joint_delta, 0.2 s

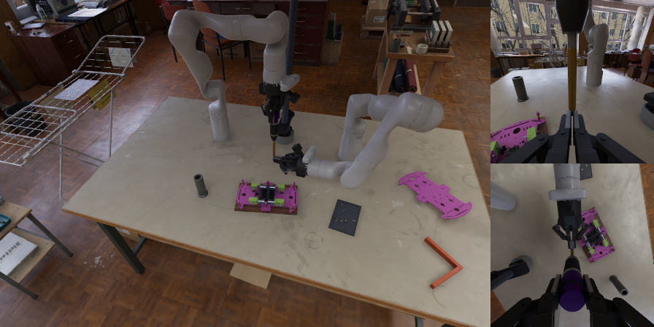R joints 14 34 -77 77 33 94 -15, 299 27 1115, 0 -1 -100, 95 -32 0, 32. L joints -17 60 -21 127 111 -59 -1, 304 46 897, -26 -94 -20, -96 26 0, 2. Camera 1136 250 1712, -66 -28 -69, -32 94 -8

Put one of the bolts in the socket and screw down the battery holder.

R495492496493495507505483 L499500500500500498500498
